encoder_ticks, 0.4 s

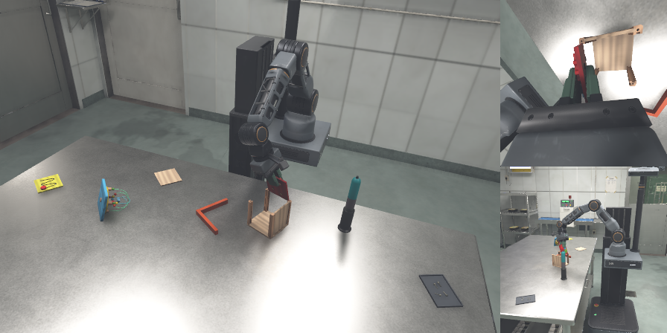R joints 96 34 94 26 66 95, 89 -464 178, 42 14 -90, -34 -89 -30, 12. Torso joints 480. Base. Camera 320 -1443 872, -26 80 -54, 94 34 5
3135,2433,3116,2347,2802,3128,12,480,0,0,2048

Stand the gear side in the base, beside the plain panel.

3116,2348,3242,2354,2637,3082,0,480,0,0,2048
